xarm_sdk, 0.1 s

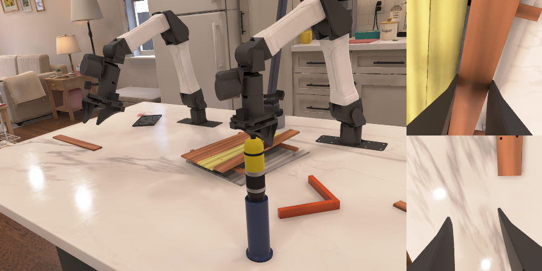R 469 -429 115, 39 -11 -91, -92 -4 -39, 51. L 302 139 64, 1 0 -100, 24 97 0, 34. Camera 1110 585 411, -73 -60 -32, -61 79 -10
right.set_servo_cartesian([469.4, -429.4, 114.8, -156.8, -6.6, -90.4])
right.set_gripper_position(583)
left.set_servo_cartesian([302.4, 139.4, 64.5, -180.0, 0.6, 166.0])
left.set_gripper_position(390)

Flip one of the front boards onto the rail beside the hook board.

right.set_servo_cartesian([465.0, -468.6, 93.5, -165.3, -11.6, -92.7])
right.set_gripper_position(582)
left.set_servo_cartesian([301.9, 140.3, 64.2, -180.2, 0.3, 166.0])
left.set_gripper_position(361)
